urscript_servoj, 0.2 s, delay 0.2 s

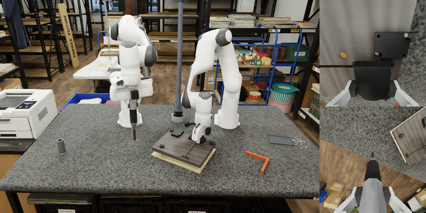R joints -20 -8 30 117 5 68 -17, 579 -250 400, 3 2 -100, -42 91 0, 32. L joints -73 -20 117 151 45 27 64, 392 117 92, 0 -1 -100, -87 50 0, 49. Camera 1585 -92 879, -90 -3 -44, -3 100 0
servoj([-0.3501, -0.1366, 0.5304, 2.0376, 0.0838, 1.1851, -0.2904]) # right
rq_move(152) # right
servoj([-1.2676, -0.3525, 2.0367, 2.6320, 0.7798, 0.4710, 1.1233]) # left
rq_move(100) # left

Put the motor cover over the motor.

servoj([-0.3502, -0.1373, 0.5301, 2.0349, 0.0837, 1.1887, -0.2905]) # right
rq_move(184) # right
servoj([-1.3531, -0.3977, 2.1395, 2.6127, 0.8662, 0.4577, 1.0701]) # left
rq_move(132) # left
